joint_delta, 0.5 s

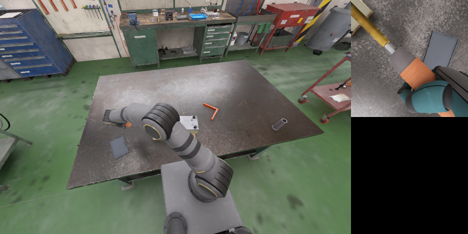R joints -44 45 7 80 -35 37 -90, 493 368 935, 88 -10 -47, -42 31 -85, 0, tips 30 55 85, 17 30 59, 5 29 59. Torso joints 579. Base. Camera 12 146 1542, 58 -12 -81, -20 -98 0

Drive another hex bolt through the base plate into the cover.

R500490500516500496503500t499503498i501508486m500510487 B500500500
